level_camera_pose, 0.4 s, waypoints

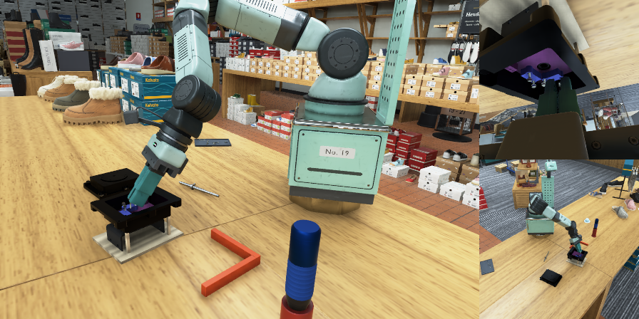R -188 287 594, -49 83 -26, 46 0 -89, 6. Camera 389, 1 32 95, 100 -4 0
R453572398451583474546500411006

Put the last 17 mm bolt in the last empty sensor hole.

R452572398451583474546500411005
